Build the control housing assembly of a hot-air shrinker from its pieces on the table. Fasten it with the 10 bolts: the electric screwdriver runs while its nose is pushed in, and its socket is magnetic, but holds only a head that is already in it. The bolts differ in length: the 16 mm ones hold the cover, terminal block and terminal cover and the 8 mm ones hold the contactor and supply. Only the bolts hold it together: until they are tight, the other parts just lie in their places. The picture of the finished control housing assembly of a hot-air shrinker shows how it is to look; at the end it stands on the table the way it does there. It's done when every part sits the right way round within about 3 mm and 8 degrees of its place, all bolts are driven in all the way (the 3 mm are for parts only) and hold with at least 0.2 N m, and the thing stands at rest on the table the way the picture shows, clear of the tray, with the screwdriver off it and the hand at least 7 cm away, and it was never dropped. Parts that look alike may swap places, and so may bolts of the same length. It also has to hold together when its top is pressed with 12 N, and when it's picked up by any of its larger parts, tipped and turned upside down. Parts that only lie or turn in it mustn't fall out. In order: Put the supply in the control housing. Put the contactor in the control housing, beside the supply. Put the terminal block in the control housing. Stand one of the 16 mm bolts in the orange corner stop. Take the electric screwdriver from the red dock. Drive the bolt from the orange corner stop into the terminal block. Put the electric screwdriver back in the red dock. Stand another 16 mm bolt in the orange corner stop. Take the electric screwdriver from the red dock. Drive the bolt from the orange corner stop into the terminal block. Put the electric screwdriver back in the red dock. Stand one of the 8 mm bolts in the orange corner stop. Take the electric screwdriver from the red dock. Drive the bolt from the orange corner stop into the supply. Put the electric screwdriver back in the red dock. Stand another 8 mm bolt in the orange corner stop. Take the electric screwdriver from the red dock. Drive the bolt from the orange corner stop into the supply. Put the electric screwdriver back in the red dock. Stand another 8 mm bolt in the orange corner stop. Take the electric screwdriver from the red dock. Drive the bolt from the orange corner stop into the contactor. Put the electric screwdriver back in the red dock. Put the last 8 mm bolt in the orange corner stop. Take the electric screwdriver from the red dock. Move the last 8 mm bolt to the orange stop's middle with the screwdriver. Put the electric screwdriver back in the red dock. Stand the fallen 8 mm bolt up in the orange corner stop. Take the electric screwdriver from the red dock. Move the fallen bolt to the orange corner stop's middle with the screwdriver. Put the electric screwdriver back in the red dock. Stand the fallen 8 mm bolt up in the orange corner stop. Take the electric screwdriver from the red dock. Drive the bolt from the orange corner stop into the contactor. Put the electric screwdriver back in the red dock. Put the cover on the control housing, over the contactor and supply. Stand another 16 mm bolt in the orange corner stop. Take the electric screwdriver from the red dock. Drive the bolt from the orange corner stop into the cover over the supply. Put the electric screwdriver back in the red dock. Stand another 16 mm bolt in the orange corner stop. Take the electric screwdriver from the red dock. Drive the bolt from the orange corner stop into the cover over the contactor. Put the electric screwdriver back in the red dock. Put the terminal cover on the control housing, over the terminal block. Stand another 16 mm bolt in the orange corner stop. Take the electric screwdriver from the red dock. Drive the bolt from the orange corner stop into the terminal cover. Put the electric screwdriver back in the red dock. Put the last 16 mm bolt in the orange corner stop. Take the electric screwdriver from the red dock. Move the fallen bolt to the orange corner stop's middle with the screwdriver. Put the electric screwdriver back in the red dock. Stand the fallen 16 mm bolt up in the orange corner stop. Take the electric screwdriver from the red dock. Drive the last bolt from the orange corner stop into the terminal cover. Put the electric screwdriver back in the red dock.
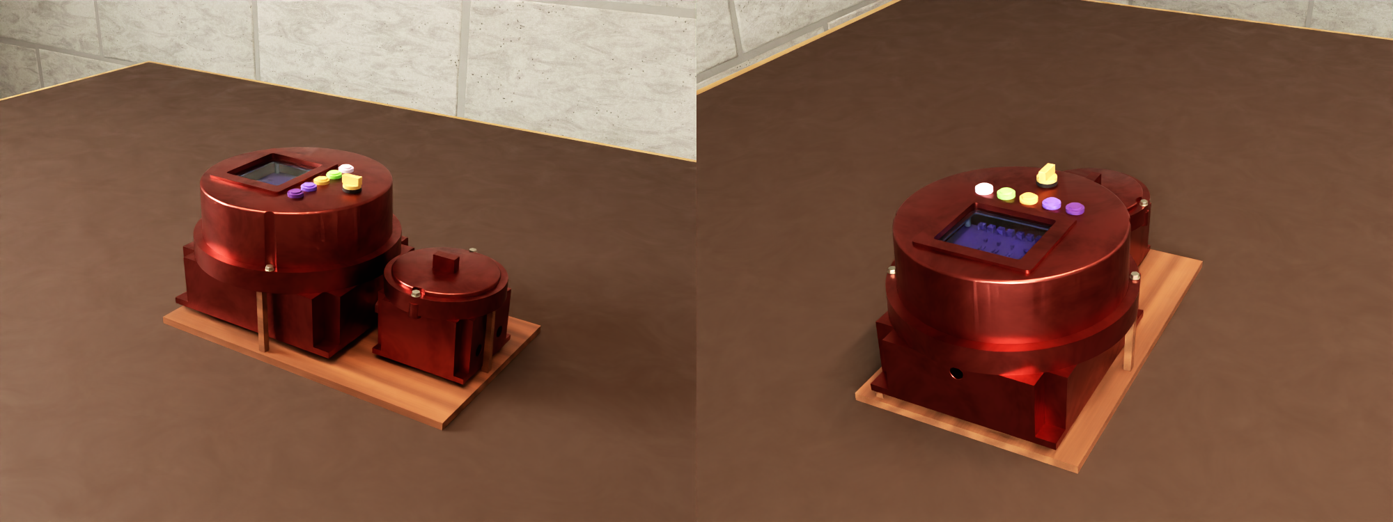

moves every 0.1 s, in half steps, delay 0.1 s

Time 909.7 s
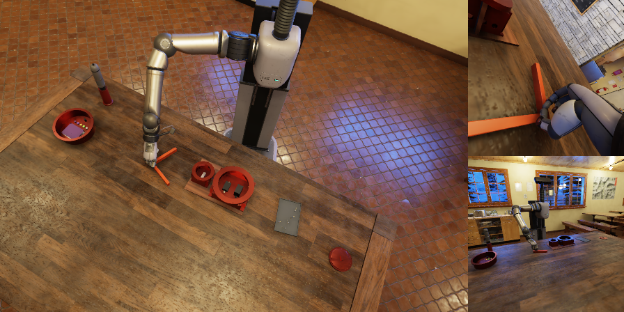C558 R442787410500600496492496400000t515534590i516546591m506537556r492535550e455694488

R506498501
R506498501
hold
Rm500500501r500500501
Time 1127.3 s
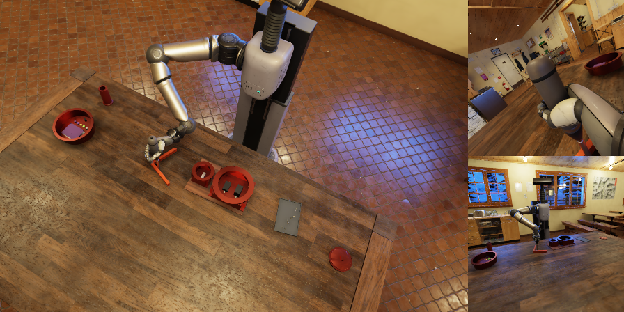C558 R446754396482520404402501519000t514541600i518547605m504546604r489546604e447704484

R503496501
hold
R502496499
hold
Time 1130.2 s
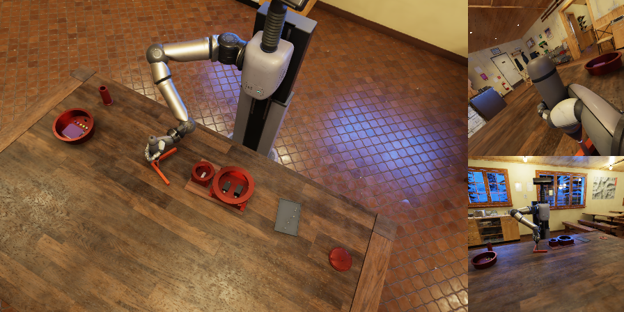C558 R446754396482521404402501519000t515541600i518547605m504546604r489546604e447704485

hold
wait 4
R503498501
R506498501
R508498502
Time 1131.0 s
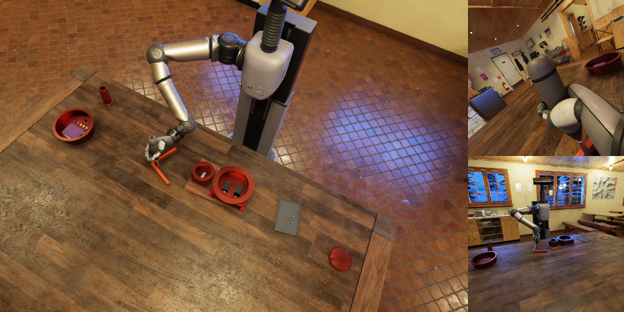C558 R446754396482521404402501519000t515541600i518547605m504546604r489546604e447704484

R511498503
R511498503
R510498501
R510498501
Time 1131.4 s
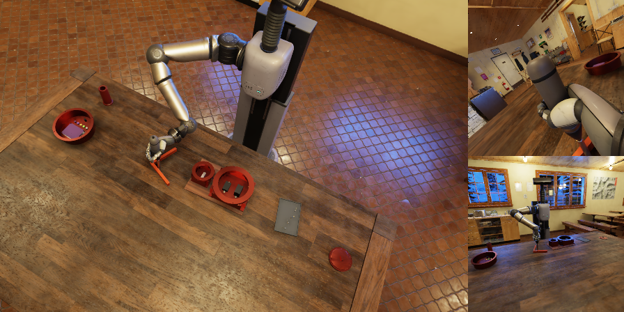C558 R447754396482521404402501519000t514541600i518547605m504546604r489546604e447704484

R511496503
R511496503
R512496504
R512496504
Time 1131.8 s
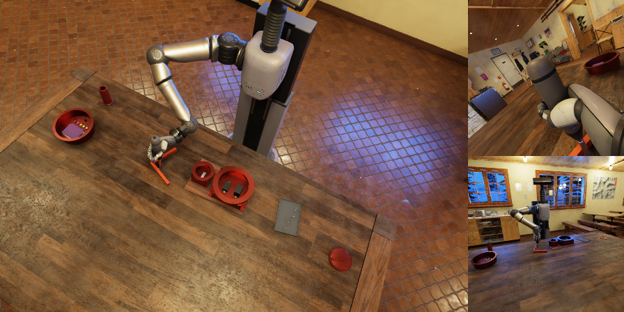C558 R448755397482520404402501519000t514541600i518547605m504546604r489546604e447705484

R512496504
R511496503
R511496503
R511498503
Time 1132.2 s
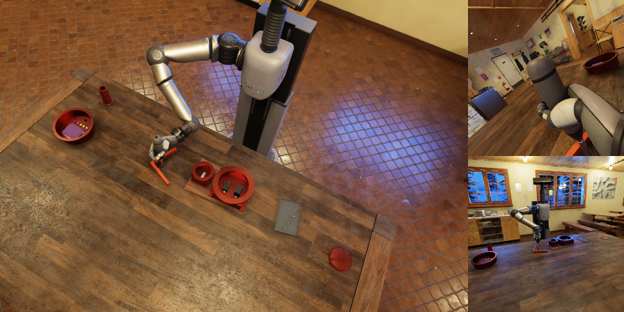C558 R450754397482520404402501519000t514541600i518547605m504546604r489546604e447705483

R511498503
R509496504
R509496504
R509496504
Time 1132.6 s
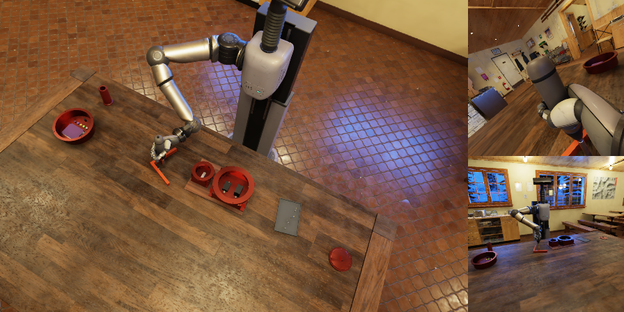C558 R452754397482520404402501519000t514541600i518547605m504546604r489546604e447705483

R511496503
R511498503
R511498503
R509496504
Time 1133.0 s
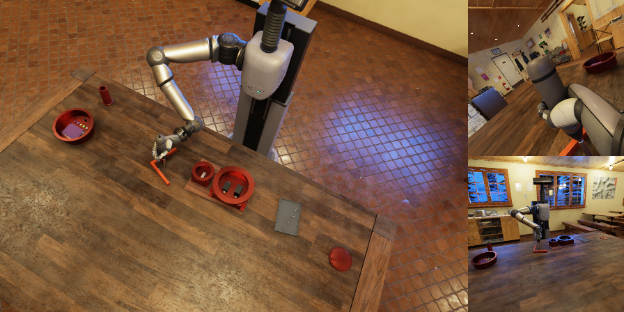C558 R453754398482520404402501519000t514541600i518547605m504546604r489546604e447705482

R509496504
R512496504
R512498504
R511496503
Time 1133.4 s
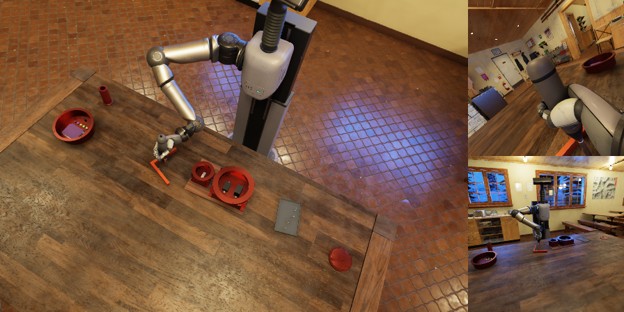C558 R454754398482520404402501519000t514541600i518547605m504546604r489546604e447705482

R511496503
R511496503
R511496503
R511498503
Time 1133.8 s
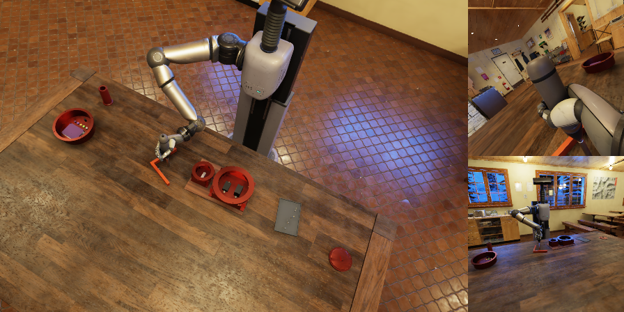C558 R456754399482520404402501519000t514541600i518547605m504546604r489546604e448705481

R511498503
R511498503
R511496503
R509496504
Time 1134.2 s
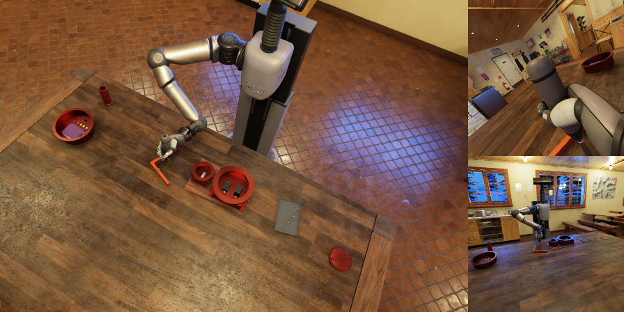C558 R457754399482520404402501519000t514541600i518547605m504546604r489546604e448706481

hold
hold
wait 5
R500494500
R499482498
